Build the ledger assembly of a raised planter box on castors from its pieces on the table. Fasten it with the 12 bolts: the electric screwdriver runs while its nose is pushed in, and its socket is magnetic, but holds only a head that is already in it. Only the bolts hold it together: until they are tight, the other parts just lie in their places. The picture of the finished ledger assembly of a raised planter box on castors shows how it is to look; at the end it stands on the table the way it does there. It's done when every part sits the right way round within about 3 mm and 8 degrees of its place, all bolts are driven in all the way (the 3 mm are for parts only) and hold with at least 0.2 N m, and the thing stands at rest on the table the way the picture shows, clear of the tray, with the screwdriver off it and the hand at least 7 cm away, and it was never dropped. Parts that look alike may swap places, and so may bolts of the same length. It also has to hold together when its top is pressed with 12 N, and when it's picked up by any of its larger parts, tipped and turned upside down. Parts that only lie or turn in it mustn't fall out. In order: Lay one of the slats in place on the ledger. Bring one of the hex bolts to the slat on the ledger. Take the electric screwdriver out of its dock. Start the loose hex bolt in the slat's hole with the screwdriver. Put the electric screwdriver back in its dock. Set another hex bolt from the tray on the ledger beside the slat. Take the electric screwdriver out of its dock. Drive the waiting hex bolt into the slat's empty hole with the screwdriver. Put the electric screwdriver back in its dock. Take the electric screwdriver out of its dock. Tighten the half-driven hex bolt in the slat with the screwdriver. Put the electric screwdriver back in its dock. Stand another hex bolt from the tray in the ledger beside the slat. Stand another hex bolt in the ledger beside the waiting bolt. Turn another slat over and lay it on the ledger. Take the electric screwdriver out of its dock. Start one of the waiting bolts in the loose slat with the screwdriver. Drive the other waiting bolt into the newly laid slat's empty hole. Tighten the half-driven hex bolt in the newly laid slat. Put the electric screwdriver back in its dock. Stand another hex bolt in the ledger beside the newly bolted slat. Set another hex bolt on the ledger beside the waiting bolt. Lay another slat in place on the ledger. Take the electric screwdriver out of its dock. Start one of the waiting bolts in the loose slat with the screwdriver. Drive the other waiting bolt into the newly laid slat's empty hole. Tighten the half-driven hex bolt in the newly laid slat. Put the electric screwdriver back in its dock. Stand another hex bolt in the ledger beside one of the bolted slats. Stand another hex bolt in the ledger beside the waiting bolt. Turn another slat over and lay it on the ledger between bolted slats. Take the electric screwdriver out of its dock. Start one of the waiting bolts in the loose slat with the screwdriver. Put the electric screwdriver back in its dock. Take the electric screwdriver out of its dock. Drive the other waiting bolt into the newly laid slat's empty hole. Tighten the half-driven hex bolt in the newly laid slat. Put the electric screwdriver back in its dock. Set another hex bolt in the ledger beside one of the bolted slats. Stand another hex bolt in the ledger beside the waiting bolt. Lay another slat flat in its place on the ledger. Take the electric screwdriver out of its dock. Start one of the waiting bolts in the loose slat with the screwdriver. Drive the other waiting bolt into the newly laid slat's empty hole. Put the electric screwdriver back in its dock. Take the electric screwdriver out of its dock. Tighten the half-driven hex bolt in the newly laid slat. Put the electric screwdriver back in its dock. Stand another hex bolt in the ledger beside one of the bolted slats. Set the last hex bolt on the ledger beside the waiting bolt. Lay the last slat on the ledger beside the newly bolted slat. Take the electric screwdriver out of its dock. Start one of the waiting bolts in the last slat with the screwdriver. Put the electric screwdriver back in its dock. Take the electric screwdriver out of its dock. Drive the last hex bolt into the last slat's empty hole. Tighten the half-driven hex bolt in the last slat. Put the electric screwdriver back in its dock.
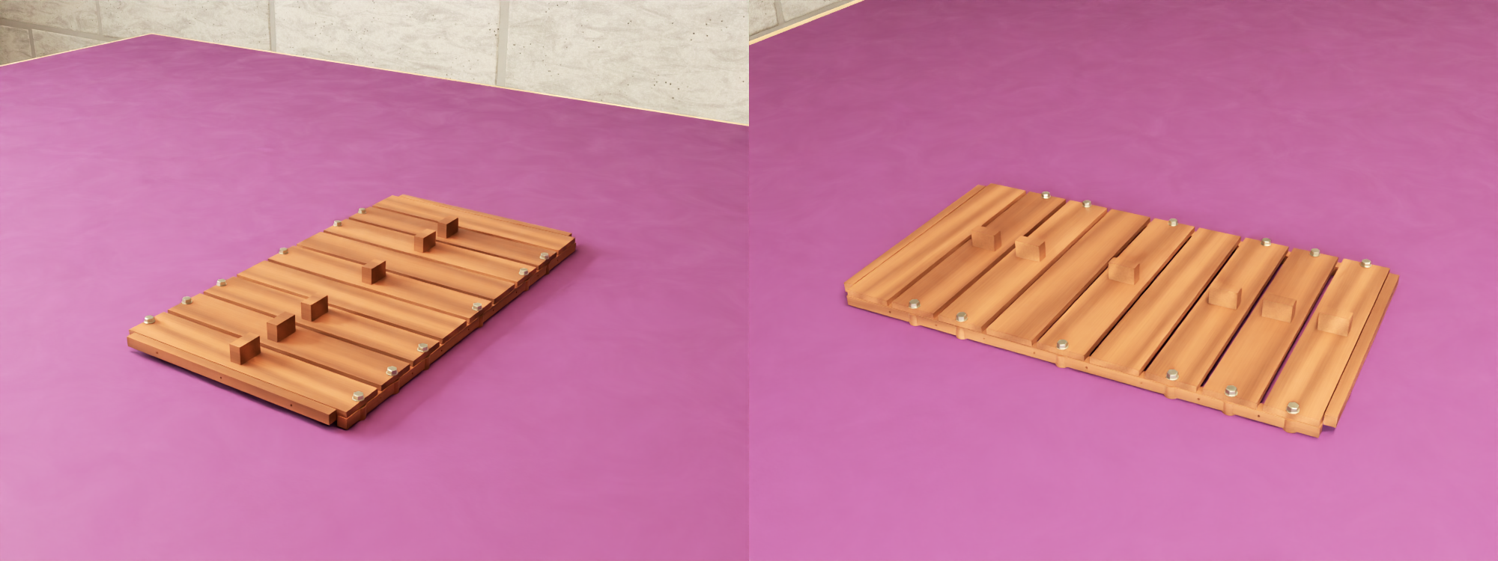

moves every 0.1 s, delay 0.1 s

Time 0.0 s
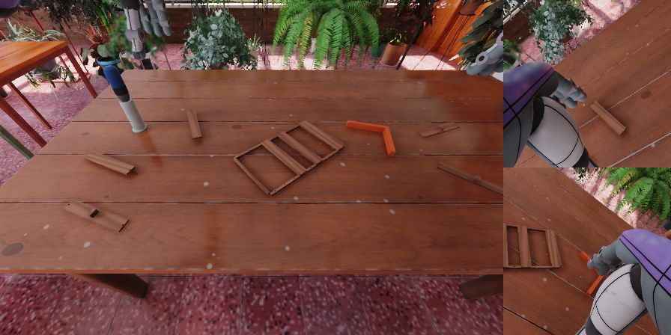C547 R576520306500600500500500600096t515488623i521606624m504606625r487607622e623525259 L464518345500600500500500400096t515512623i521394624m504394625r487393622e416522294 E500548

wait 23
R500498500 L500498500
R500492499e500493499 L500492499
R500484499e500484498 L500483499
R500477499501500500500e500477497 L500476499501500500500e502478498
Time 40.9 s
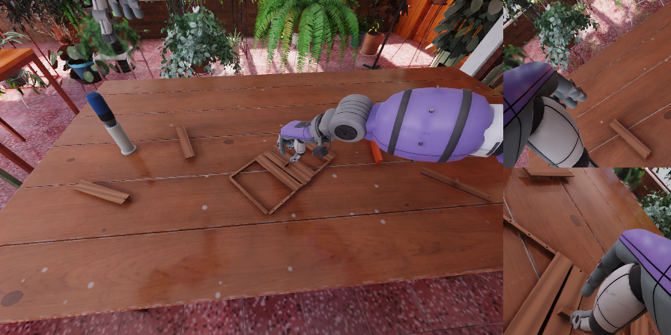C550 R530601355498600508431493572010t515529624i515564625m506543574r490540566e604533290 L454517345500600500509500400096t515512623i521394624m504394625r487393622e412521289 E495550

R500506500498500500500
R500506500498500499500
R501506500498500499500
R500505500498500499500
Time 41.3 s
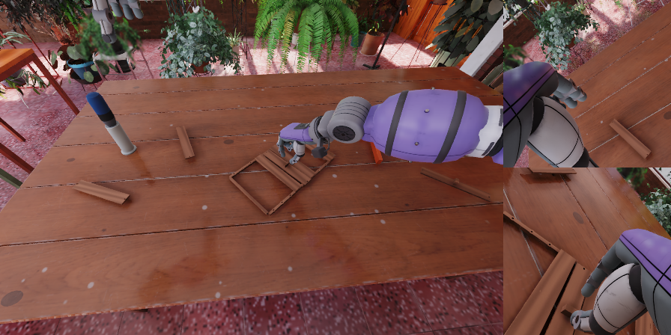C550 R530603355498600506431495572010t515529624i515564625m506543574r490540566e603533290 L454517345500600500509500400096t515512623i521394624m504394625r487393622e412521289 E495550

R500505500498500500500
R500505500498500500500
R500506500
R500506500498500499500
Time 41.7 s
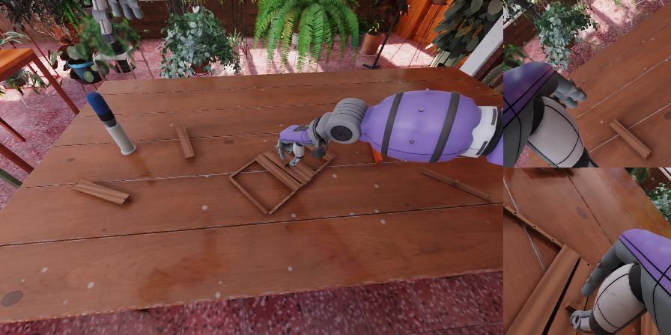C550 R530605355499600503431497572010t515529624i515564625m506543574r490540566e602534291 L454517345500600500509500400096t515512623i521394624m504394625r487393622e412521289 E495550

R500506500498500499500
R500505501
R500506500499500500500
R500506500
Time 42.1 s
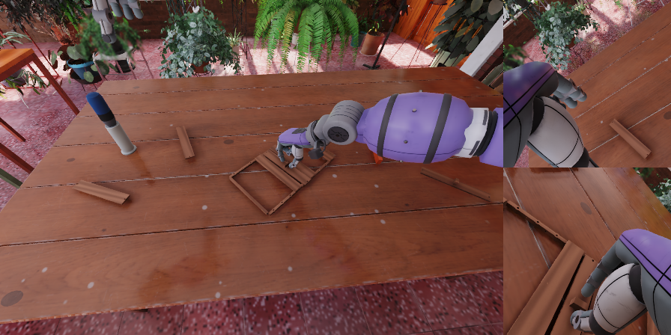C550 R530608354500600501431499572010t515529624i515564625m506543574r490540566e601535292 L454517345500600500509500400096t515512623i521394624m504394625r487393622e412521289 E495550

R500506500
R500506500
hold
R500500500
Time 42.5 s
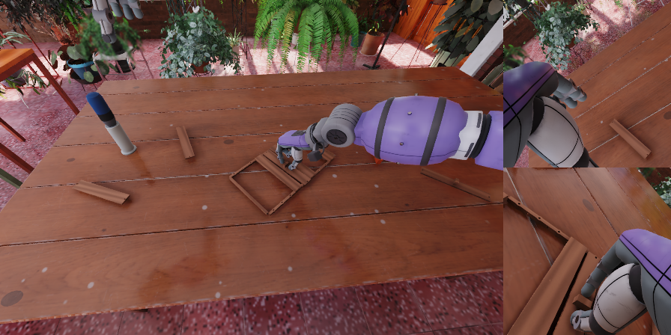C550 R530610355500600500431499572009t515529624i515564625m506543574r490540566e601536292 L454517345500600500509500400096t515512623i521394624m504394625r487393622e412521289 E495550

hold
hold
R500500499
hold
R500500500
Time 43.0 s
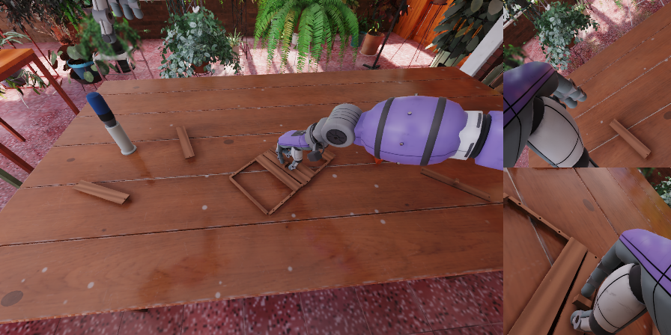C550 R530610354500600500431500572009t515529624i515564625m506543574r490540566e601536292 L454517345500600500509500400096t515512623i521394624m504394625r487393622e412521289 E495550

Rt500502500i500498500
R500500500t500503499i500497499
Rt501508498i501492498m500500498r500500498
R500501499t501511497i502489497m500500497r500500497
Rm500500497r500500497
R500500500m500500497r500500497
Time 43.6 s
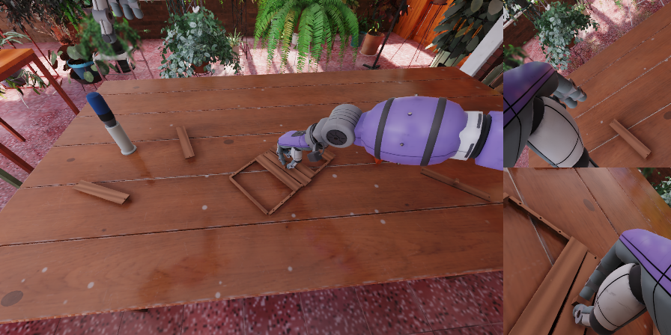C550 R530610354500600500431500572000t516537623i516556624m506544572r490540563e601536292 L454517345500600500509500400096t515512623i521394624m504394625r487393622e412521289 E495550

R500499501m500500497r500500497
Rt501506498i501494498m500500497r500500497
Rm500500497r500501497
R500500500m500500497r500501497
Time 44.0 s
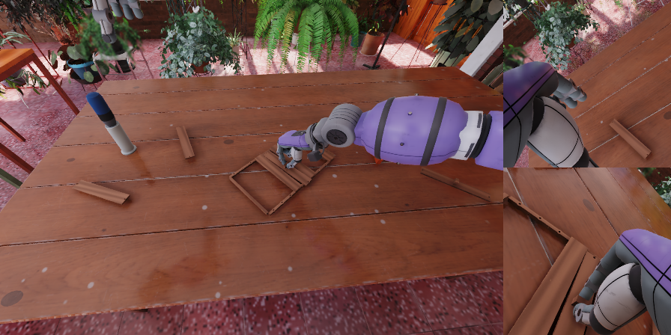C550 R530610354500600500431500572000t516537623i517556624m506544569r490540560e601536292 L454517345500600500509500400096t515512623i521394624m504394625r487393622e412521289 E495550

Rm500500497
R500501500m500500497r500501498
R500502500
Rm500501498r500501499
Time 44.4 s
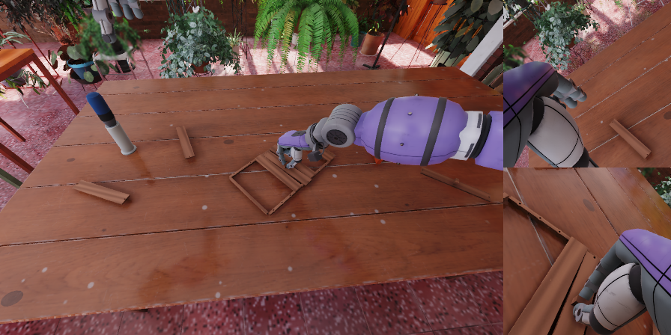C550 R530610354500600500431500572000t516537623i517556624m506544564r490542557e601536292 L454517345500600500509500400096t515512623i521394624m504394625r487393622e412521289 E495550

Rr500501499
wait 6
Rt500505499i500495499
R500498500t500504499i500497499
R500494500t500503499
R500489501t500503499
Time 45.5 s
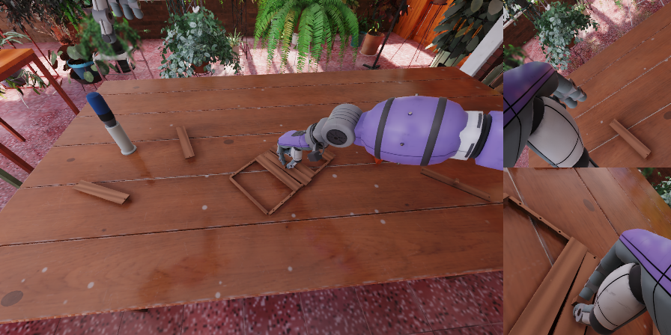C550 R530609354500600500431500572000t516537623i516556624m506545563r490543556e601536292 L454517345500600500509500400096t515512623i521394624m504394625r487393622e412521289 E495550

R499486501t500503500r500500501
R499489501i500498500m500500501
Rt500503500
Rm500500502r500500501
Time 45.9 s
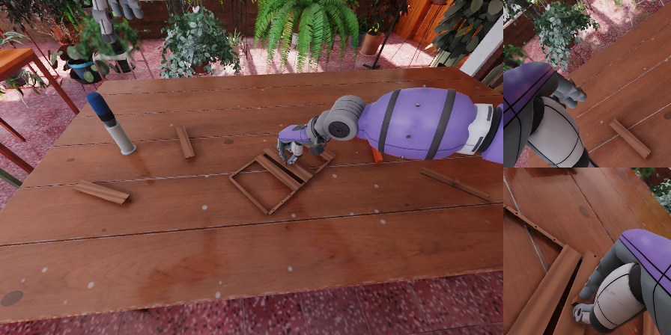C550 R530605355500600500431500572000t515537623i516557624m506545563r490543557e601534292 L454517345500600500509500400096t515512623i521394624m504394625r487393622e412521289 E495550

Ri501496499
Rt501503499r500499501
hold
R500500500500501500500m500500501
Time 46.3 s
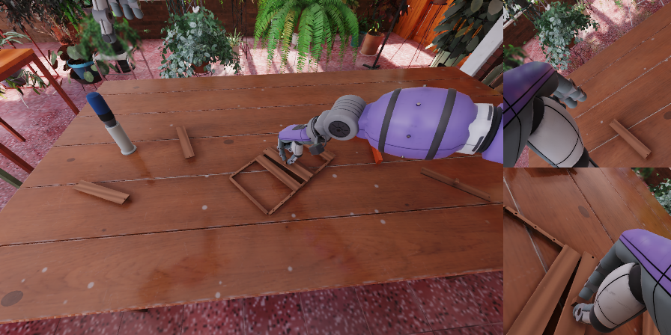C550 R530605355500600500431500572000t515537624i516556625m506545565r490543557e601534292 L454517345500600500509500400096t515512623i521394624m504394625r487393622e412521289 E495550

R499501500500502501500r500500501
R499502500501503502500
R499504500
R499505500
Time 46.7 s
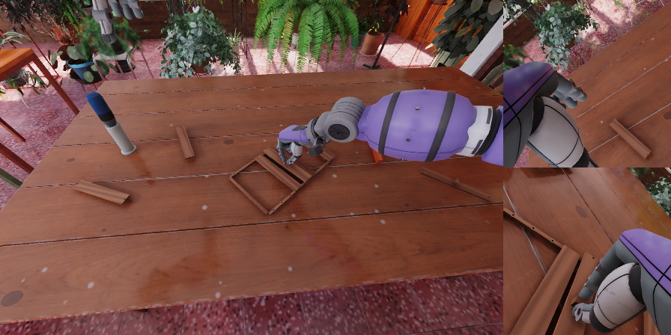C550 R529606355498600501433498575000t516537624i517556625m506545566r490542558e602534292 L454517345500600500509500400096t515512623i521394624m504394625r487393622e412521289 E495550

R499505500
R500504500
R500502500
R500501500
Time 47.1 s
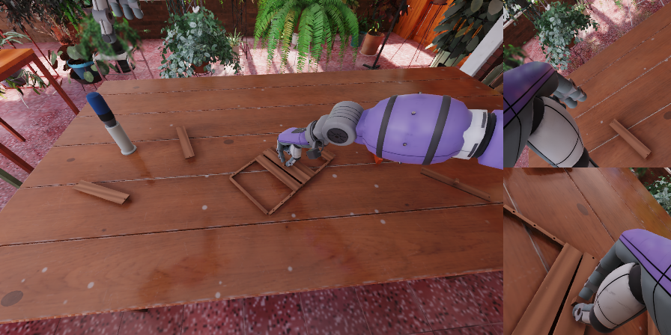C550 R529607355498600501433498575000t516537624i517556625m506545566r490542559e601535292 L454517345500600500509500400096t515512623i521394624m504394625r487393622e412521289 E495550

hold
hold
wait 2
R500501500501501500500
R501503500503501500500
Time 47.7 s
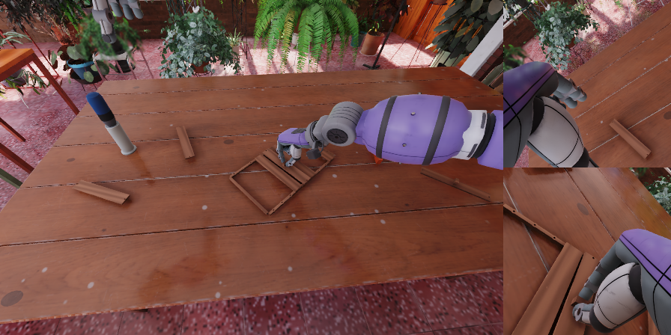C550 R529608355498600501433498575000t516537624i517556625m506545566r490542559e601535292 L454517345500600500509500400096t515512623i521394624m504394625r487393622e412521289 E495550

R501503500503500501500
hold
R500500500501500500500
hold
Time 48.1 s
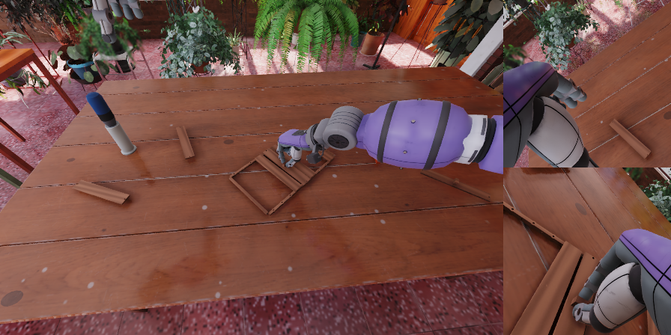C550 R529608355497600504434495575000t516537624i517556625m506545566r490542559e602537291 L454517345500600500509500400096t515512623i521394624m504394625r487393622e412521289 E495550

hold
hold
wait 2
R499500500501500500500
R499500500502499500500
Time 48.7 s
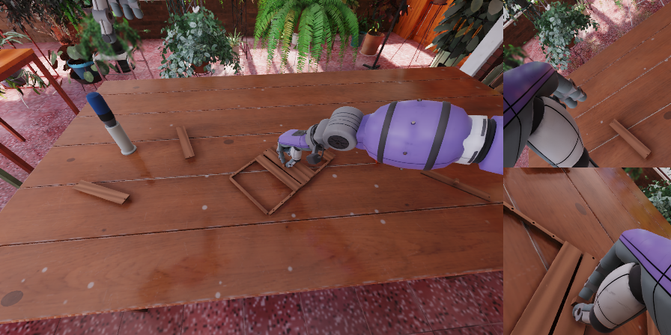C550 R529609355498600505434495575000t516537624i517556625m506545566r490542559e602537291 L454517345500600500509500400096t515512623i521394624m504394625r487393622e412521289 E495550

hold
hold
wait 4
R500500500501500500500
R500500500502500500500
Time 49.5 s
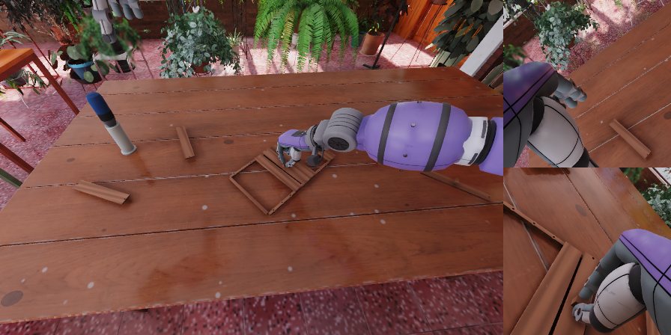C550 R529609355498600507433493574000t516537624i517556625m506545566r490542559e602537291 L454517345500600500509500400096t515512623i521394624m504394625r487393622e412521289 E495550

R500500499502500500500
hold
hold
R500502500
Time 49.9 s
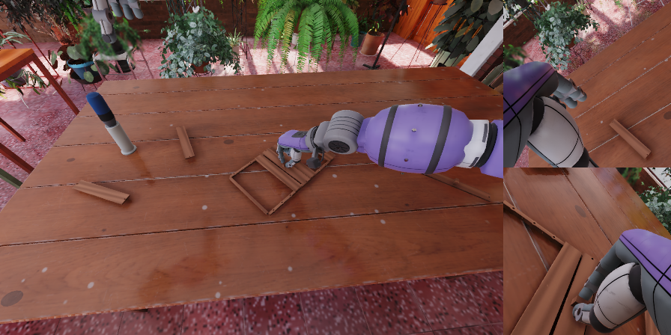C550 R529609355498600509433492574000t516537624i517556625m506545566r490542559e603538290 L454517345500600500509500400096t515512623i521394624m504394625r487393622e412521289 E495550

R500503500
R500504500
R500503501t501502499i500497499
R500502500t500501500i500499500
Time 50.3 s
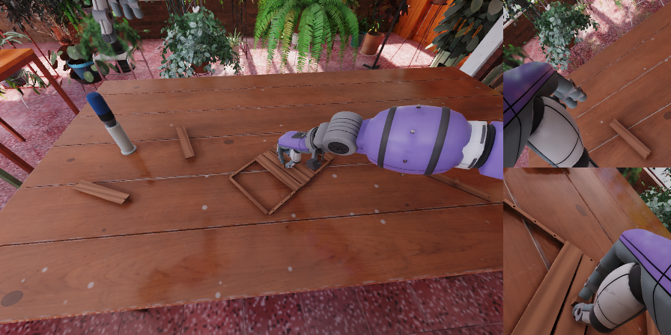C550 R529610355498600509433492574000t516537623i517556625m506545566r490542559e603538290 L454517345500600500509500400096t515512623i521394624m504394625r487393622e412521289 E495550

Rt500498501i500503501m500500501r500500501
Rt500497501i500504501
Rm500500501
R500501500t500496500
R501498500t500496500i500502499m500499501r500499501
R501490500t500494501i499503500
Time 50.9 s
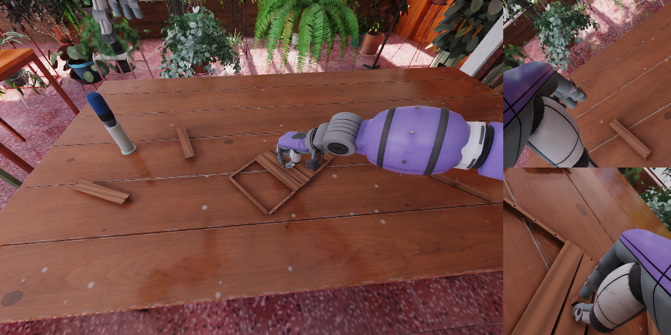C550 R529610355498600509433492574000t516537623i517559625m506545567r490542559e602538290 L454517345500600500509500400096t515512623i521394624m504394625r487393622e412521289 E495550

R501482500m500500501r500499501
R500479501i499503501m500500503r500499503
R500482501t499498500i499502500m500500502r500499504
R500490500m500500502r500500504
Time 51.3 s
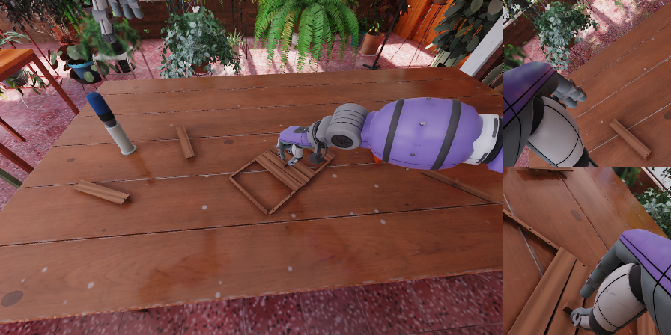C550 R529604355498600509433492574007t516531624i516562625m506544569r490541561e604535290 L454517345500600500509500400096t515512623i521394624m504394625r487393622e412521289 E495550

Ri500501500m500500502r500500503
R500500500i500501500m500500502
Rm500500502
Rm500500502
Rm500500502
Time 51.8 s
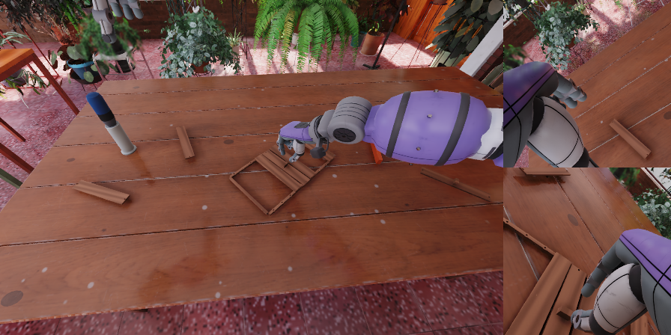C550 R529601355498600509433492574009t515530624i515564625m506544573r490540566e604534290 L454517345500600500509500400096t515512623i521394624m504394625r487393622e412521289 E495550

hold
Rm500500501
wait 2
R500499500
R500492500
R500482500
R500470501e504483499
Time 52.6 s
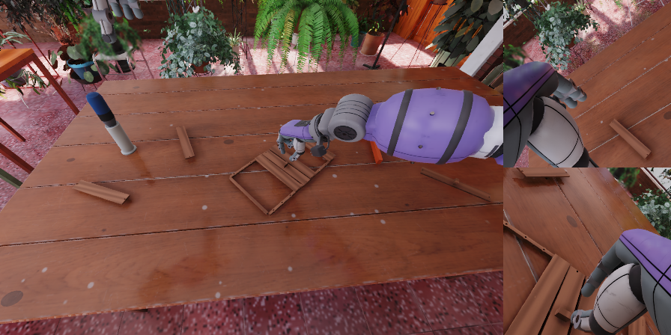C550 R529599355498600509433492574009t515530624i515564625m506544574r490540566e604534289 L454517345500600500509500400096t515512623i521394624m504394625r487393622e412521289 E495550

R500462500
R501457499
R500458499
R500466499
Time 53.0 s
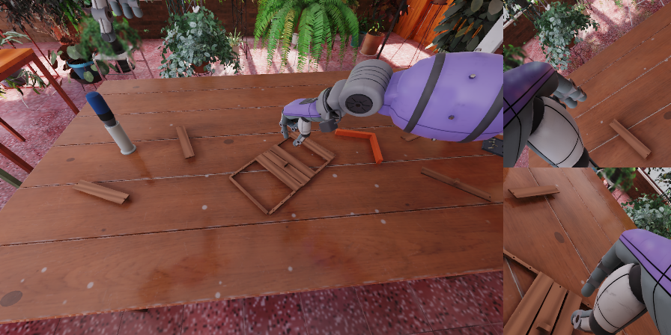C550 R529582355498600509433491574009t515530624i515564625m506544574r490540566e606526289 L454516345500600500509500400096t515512623i521394624m504394625r487393622e412520289 E495550

R500476499
R500486500
hold
hold
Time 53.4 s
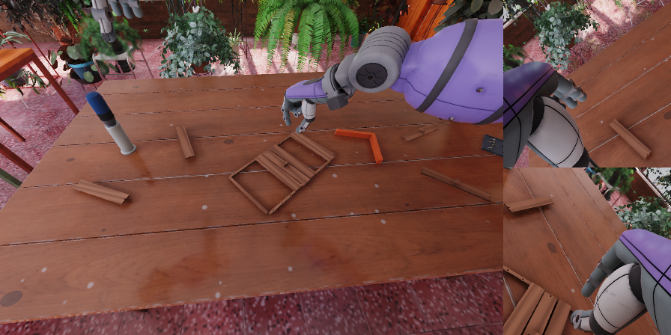C550 R529573354498600509433492574009t515530624i515564625m506544574r490540566e607522288 L454517345500600500509500400096t515512623i521394624m504394625r487393622e412520289 E495550

hold
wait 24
R498499499499500502500
R496498497498501504500
R493497495495503506500e500497500
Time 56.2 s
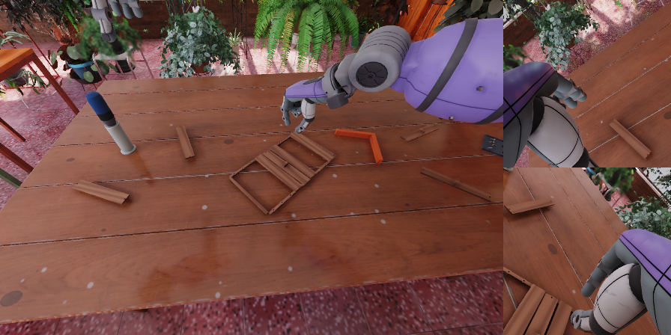C550 R529573354497600508433491574009t515530624i515564625m506544574r490540566e607522288 L454517345500600500509500400096t515512623i521394624m504394625r487393622e412520289 E495550

R489496493493504509500
R486494492491505512500
R484491489488507516500e501499499
R481488488485509518500
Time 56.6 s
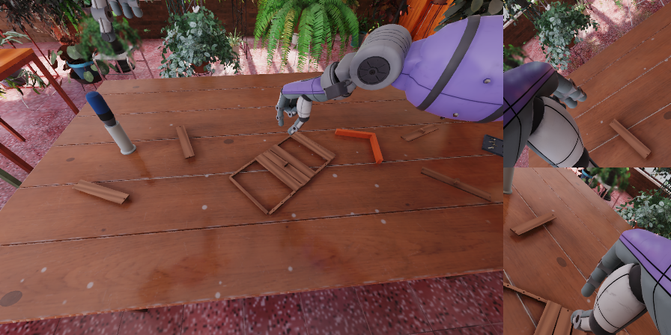C550 R523571350481598497440491580009t515530624i515564625m506544574r490540566e607522288 L454516345500600500509500400096t515512623i521394624m504394625r487393622e413520289 E495550

R479483487483510520500
R477479488480511522500e500499500
R476475488477512525500
R476470489474513527500e500499499
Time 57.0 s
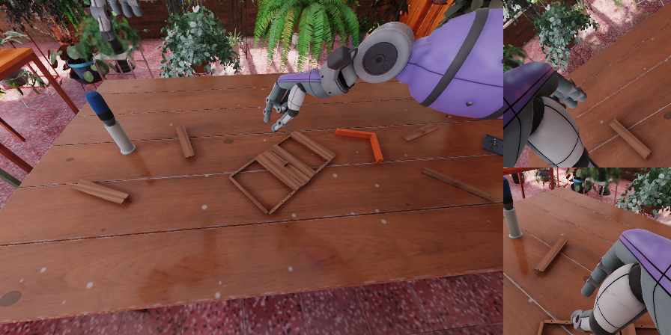C550 R514564345455587480453496588009t515530624i515564625m506544574r490540566e607521287 L454516345500600500509500400096t515512623i521394624m504394625r487393622e413520289 E495550

R478466490471514528500
R480461494469515529500e501498499
R482459497466515529500
R486454501464515530500e501500499
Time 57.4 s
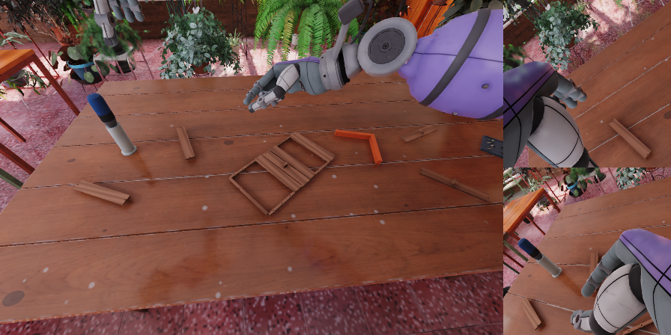C550 R503549341420549464470520593009t515530624i515564625m506544574r490540566e607522287 L454518345500600500509500400096t515512623i521394624m504394625r487393622e412521289 E495550

R491453505461515531500
R496454510458515532500e501500499
R500456515456514533500
R505457520453513533500e501499499
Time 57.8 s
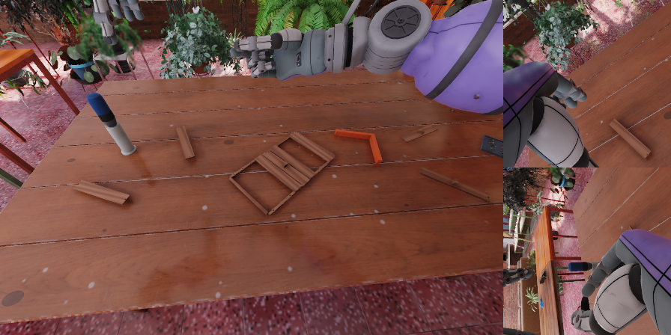C550 R498523344404480478471562573009t515530624i515564625m506544574r490540566e608521287 L454517345500600500509500400096t515512623i521394624m504394625r487393622e412521289 E495550

R511461524451512534500
R515468526450511533500
R516478526450509533500e501500499
R518483526449508533500
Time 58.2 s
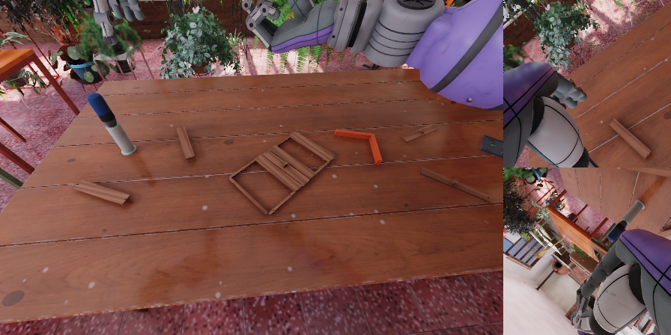C550 R504506356426438526443578525009t515530624i515564625m506544574r490540566e608522287 L454518345500600500509500400096t515512623i521394624m504394625r487393622e412521289 E495550

R518491525449506533500
R518498522449505533500
R515505519449504532500
R513509515449504531500
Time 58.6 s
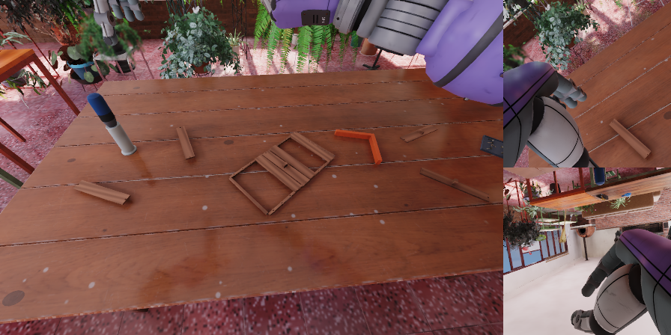C550 R513504368460451577412544483009t515530624i515564625m506544574r490540566e608522286 L454518345500600500509500400096t515512623i521394624m504394625r487393622e412521289 E495550

R510512510450503531500
R506515504453502529500e501501499
R505517500454501528500
R507521497454502528500e504502496
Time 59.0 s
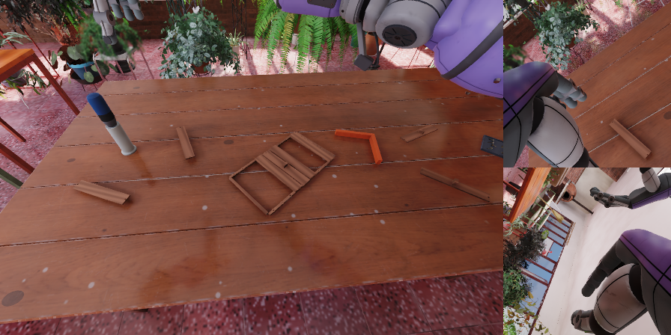C550 R517510373475497597404490474009t515530624i515564625m506544574r490540566e609521286 L454517345500600500509500400096t515512623i521394624m504394625r487393622e412521289 E495550

R514526495452504528500e507506492
R520532492451506527500
R523532490452507527500
R521529487455507525500
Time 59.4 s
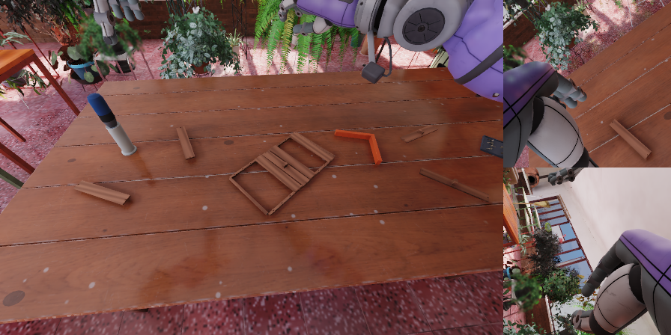C550 R522524370470551581418443505009t515530624i515564625m506544574r490540566e612523283 L454518345500600500509500400096t515512623i521394624m504394625r487393622e412521289 E495550

R518524485459507523500
R514519484464507521500
R511514485468506518500
R509511487472505516500
